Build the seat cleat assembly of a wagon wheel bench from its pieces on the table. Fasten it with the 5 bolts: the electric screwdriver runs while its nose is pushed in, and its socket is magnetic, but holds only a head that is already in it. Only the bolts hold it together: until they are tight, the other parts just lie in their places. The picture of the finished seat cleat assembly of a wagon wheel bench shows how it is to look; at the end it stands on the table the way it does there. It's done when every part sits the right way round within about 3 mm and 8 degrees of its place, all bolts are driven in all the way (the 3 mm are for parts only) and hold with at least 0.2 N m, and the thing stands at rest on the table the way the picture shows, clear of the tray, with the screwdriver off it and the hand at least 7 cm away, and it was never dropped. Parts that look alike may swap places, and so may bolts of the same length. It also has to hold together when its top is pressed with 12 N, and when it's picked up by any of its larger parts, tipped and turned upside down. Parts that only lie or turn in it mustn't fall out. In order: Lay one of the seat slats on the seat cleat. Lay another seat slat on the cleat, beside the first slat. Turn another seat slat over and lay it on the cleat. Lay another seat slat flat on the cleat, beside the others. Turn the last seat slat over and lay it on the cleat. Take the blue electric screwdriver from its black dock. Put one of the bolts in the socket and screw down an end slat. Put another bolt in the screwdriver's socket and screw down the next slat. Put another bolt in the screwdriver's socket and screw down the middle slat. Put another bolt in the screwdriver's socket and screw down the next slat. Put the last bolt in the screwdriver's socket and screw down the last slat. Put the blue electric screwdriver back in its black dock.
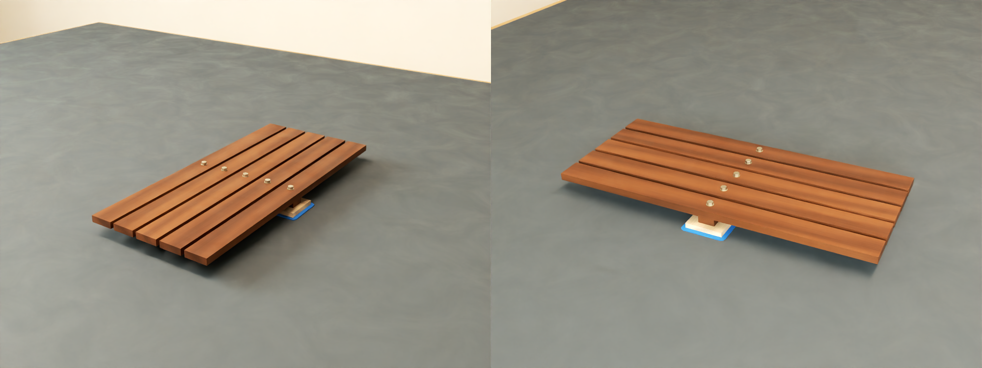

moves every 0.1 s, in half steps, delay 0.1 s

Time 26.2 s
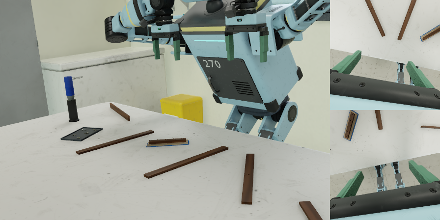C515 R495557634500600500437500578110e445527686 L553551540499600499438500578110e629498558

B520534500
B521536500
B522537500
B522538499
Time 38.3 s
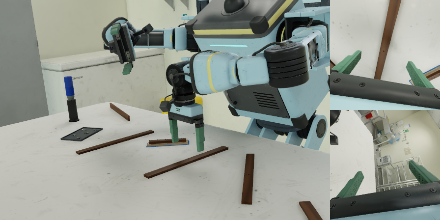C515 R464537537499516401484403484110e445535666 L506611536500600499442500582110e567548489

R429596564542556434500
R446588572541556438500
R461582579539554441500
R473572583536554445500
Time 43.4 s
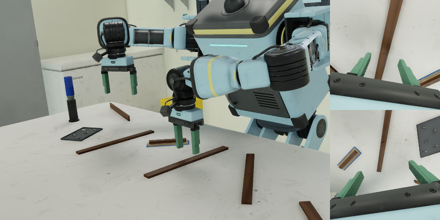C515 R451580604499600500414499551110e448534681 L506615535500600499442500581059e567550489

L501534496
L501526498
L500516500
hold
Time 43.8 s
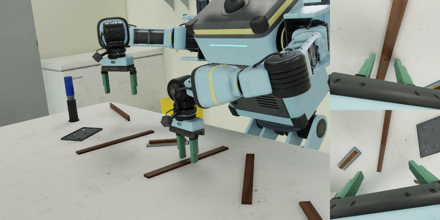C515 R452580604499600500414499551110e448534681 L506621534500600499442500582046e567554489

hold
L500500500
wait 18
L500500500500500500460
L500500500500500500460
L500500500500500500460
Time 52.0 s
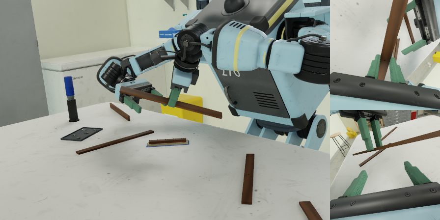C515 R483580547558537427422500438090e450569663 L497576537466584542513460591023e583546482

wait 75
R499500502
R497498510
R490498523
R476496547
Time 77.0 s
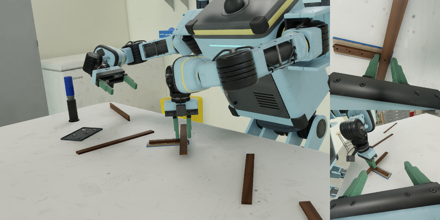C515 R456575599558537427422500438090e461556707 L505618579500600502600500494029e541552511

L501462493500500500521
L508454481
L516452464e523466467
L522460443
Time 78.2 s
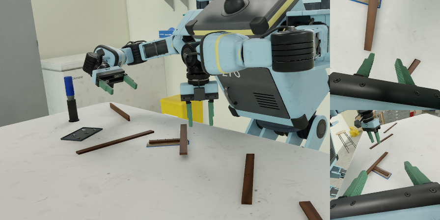C515 R456575599558537427422500438090e461556707 L519597542499600502600501494050e572539485

L534486402e589490474
L536488403
L536488403
L536492406498498499500
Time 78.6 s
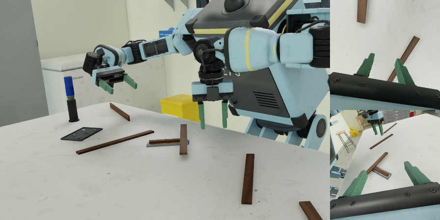C515 R456575599558537427422500438090e461555707 L525594523499600502600501494050e592538479

L536492406
L535496408
L534498405e563498501
L537500402
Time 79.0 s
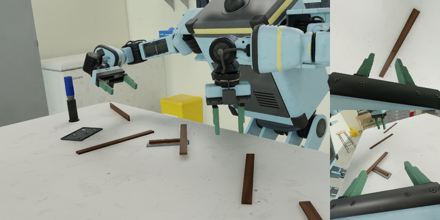C515 R456575599558537427422500438090e461555707 L533592503499600502600501495050e608539478

L538502400
L540506401
L538506400
L537508402
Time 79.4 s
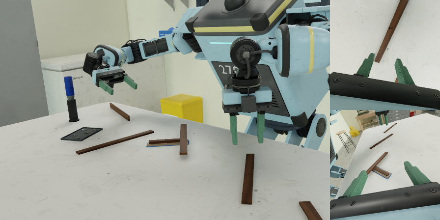C515 R456575599558537427422500438090e461554707 L542593479499600502600501495050e619539479

L537512402
L538516403500498500500
L540522404
L540520404e504500501
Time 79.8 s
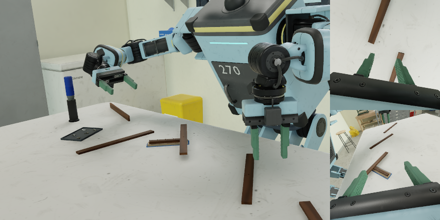C515 R456575599558537427422500438090e461554707 L549595461500600502600501495050e624541480

L537518405
L533516406497500500500
L531516410
L531522412
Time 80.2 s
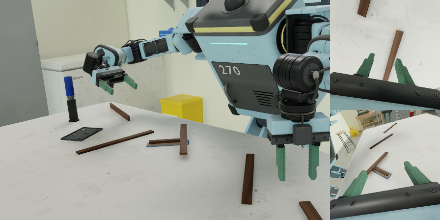C515 R456575599558537427422500438090e461554707 L558599438499600502600501496050e623541479

L528530420
L524536437
L518538455
L509532476
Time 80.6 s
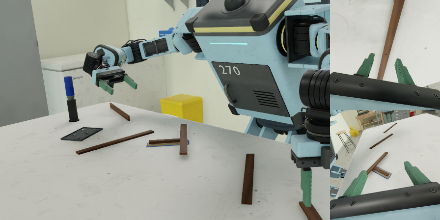C515 R456575599558537427422500438090e461554707 L565605421499600502600501496050e616544478

L499522492e490502497
L498510499
L498502499
hold
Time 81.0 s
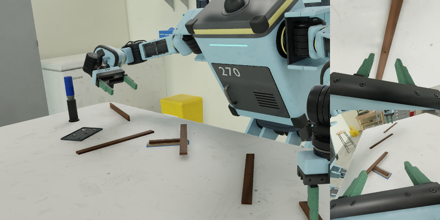C515 R456575599558537427422500438090e461556707 L566611418499600501600501496050e613546478

hold
hold
hold
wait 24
L500502500500500500496
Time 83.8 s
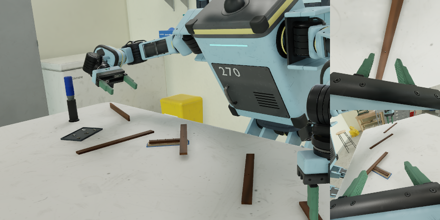C515 R456575599558537427422500438090e461555707 L566610418499600501600501496050e613546478

L500510500
L499520502
L500534503500498500500
L502540501
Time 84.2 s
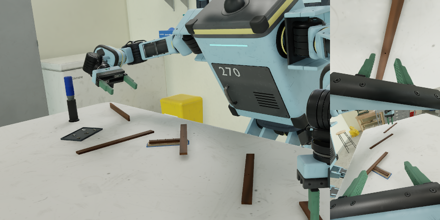C515 R456575599558537427422500438090e461555707 L566613418499600501600501496046e613546478

L502538501
L500530500
L499522502
L497514500
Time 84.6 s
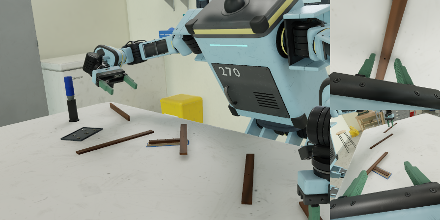C515 R456575599558537427422500438090e461555707 L566621418499600501600501497046e612550478

hold
hold
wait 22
L502498501500500500460
L502498501500500500460
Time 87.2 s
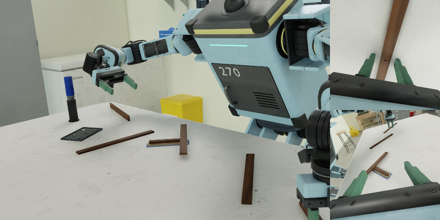C515 R456575599558537427422500438090e461555707 L566622418499600501600501497046e611551478

L501498498500500500460
hold
hold
hold
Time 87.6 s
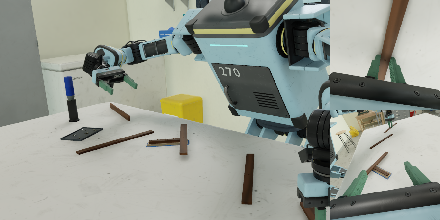C515 R456575599558537427422500438090e461555707 L566622418499600501600501497023e611550478

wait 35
R504498495 L499496502
R507494488500502500500 L499488502
R515486474500506500500 L499474502
R528476458500510500500 L498462503501498498500
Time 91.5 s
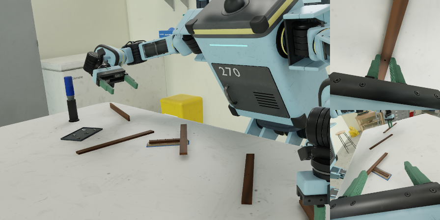C515 R457575597558537427422500438090e461556706 L566621418499600501600501497023e612550478

R537470443500514500500 L490454515503492500500
R543468432500516500500e483498474 L479450529506486499500
R550470424502516501500 L469454549510480500500e513476500
R553474420502518501500 L460462570513472500500
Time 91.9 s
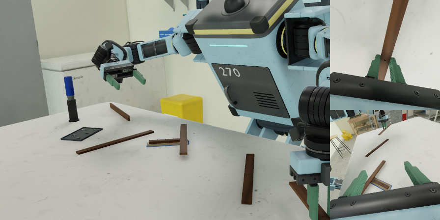C515 R466568584549538422415500447090e458556702 L563610423499600504600500504023e614547478

R553482417500520500500 L452466587513466500500
R552488418500520500500e474496439 L447466593516462500500
R549500422500518500500 L445468592517460498500
R548510423500518500500 L445470589518462496500
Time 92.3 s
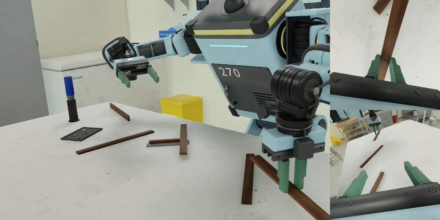C515 R477564566538538416409500459090e452557691 L552602441497599513596499529023e617543478

R548524423500518500500 L446476587517464495500
R547528428499516502500 L447472580514466496500
R549534429498516499500 L448472579514466496500
R544540428498518499500 L450474580515466494500
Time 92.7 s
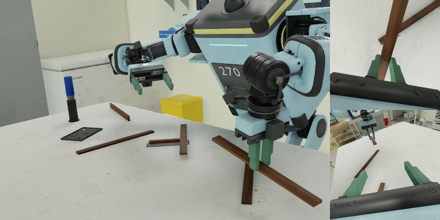C515 R486569552529538412405500469090e448560674 L542598457496598522586492551023e614542478

R540544430500518500500e518570410 L448476582516466492500e473490499
R536542439500518500500 L447474586517466491500
R530534452500514500500 L446468587517464491500
R519524469500510500500 L446466590517462491500
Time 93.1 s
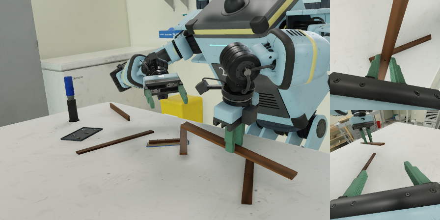C515 R496578537517537409402500482090e452574655 L530591477495594533567479571023e608540478

R510516485 L445466592517464488500e460488502
R502508494 L444468591517464488500
L445468589518464486500
L445468589518464486500e454488507
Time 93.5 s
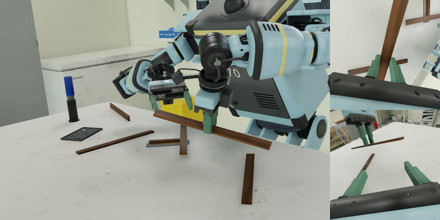C515 R498580533514537408401500485090e455580650 L518584496493590542544465583023e600538478

L449472584517468485500
L453474575516472487500
L463482563511476489500
L475484541508484493500
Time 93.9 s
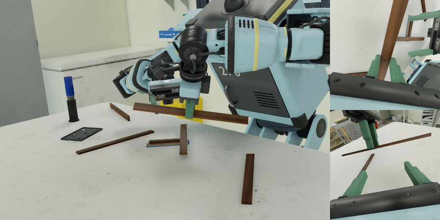C515 R498580533514537408401500485090e455579650 L508578513492586551520452585023e590536480

L487490526505492497500
L494496511504496498500
hold
hold
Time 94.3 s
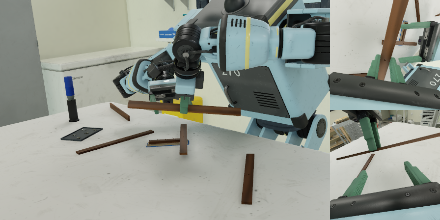C515 R498580533514537408401500485090e455579650 L505577518491584553513448585023e586536481

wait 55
B499499500
B492495500
B481487500
B470479500
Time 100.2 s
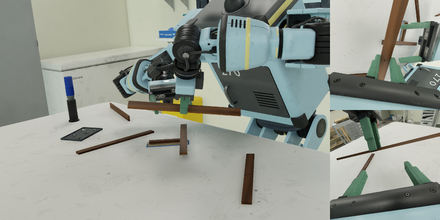C515 R498581534514537408401500485090e455579651 L505577519491584553513448584023e586536482

B461473500
B455470500
B453468500
B455469500
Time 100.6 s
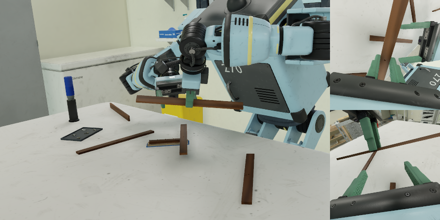C515 R504580552514537408401500485090e461579669 L511577537491584553513448585023e592536500

B460473500
B468478500
L501502496500500500500 B478485500
L499502494 B490493500
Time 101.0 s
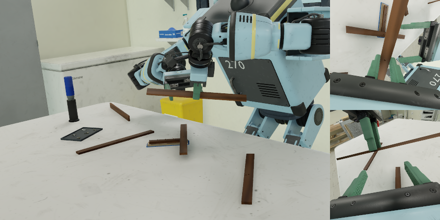C515 R510580573514537408401500485090e467579689 L517576558491585553513449585023e598536520

hold
hold
R500502497
hold
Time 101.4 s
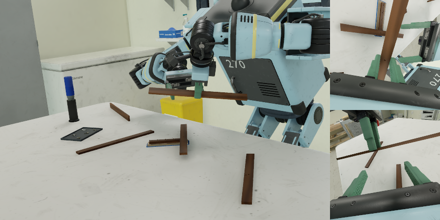C515 R511580575514537408401500485090e468579692 L518577560491584553513448585023e599536523

hold
hold
hold
hold
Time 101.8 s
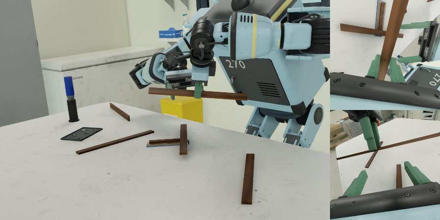C515 R511580576514537408401500485090e468579692 L518576560491584553513449585023e599536523

hold
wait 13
R495500506503500500500 L499492502499502502500
R489500517509500502500 L495482503498506503500
R476500534518500504500 L489468511493514505500
